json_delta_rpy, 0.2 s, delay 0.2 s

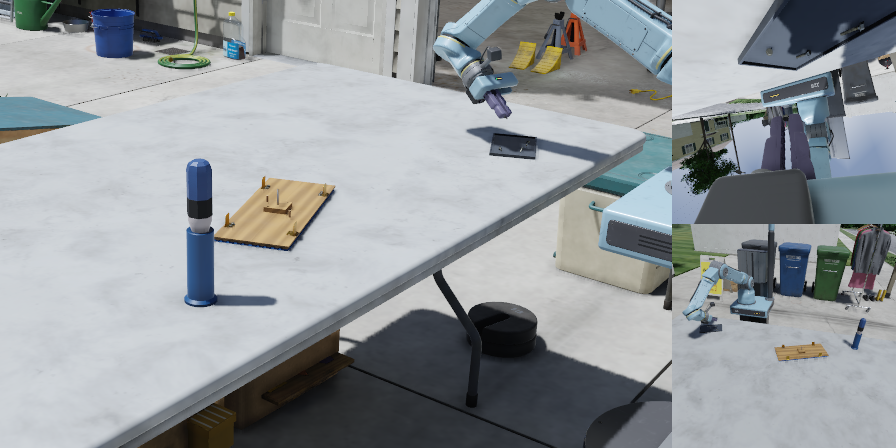R 532 -62 86, -78 25 -58, -31 -95 0, 6. Base. Camera -453 1897 680, 54 -76 -37, -80 -59 4

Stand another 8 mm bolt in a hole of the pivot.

{"arm": {"grip": 0.01}, "base": {"forward": 0.1, "left": 21.2, "turn_left": 0.0}}
